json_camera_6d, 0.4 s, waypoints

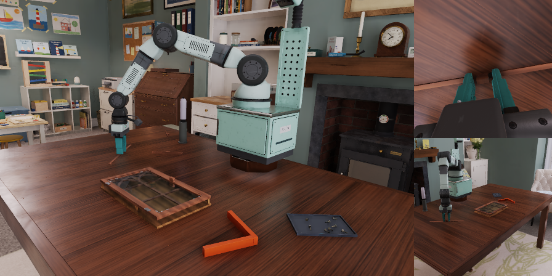R -379 53 1277, -3 97 25, 5 -24 97, 30. Camera 395, 3 -97 -25
{"arm": {"position": [-0.379, 0.053, 1.277], "rotation": [-0.998, -0.039, 0.040, 0.048, -0.244, 0.968], "gripper": 0.030}}

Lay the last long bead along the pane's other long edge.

{"arm": {"position": [-0.379, 0.053, 1.277], "rotation": [-0.999, -0.035, 0.029, 0.037, -0.242, 0.970], "gripper": 0.000}}
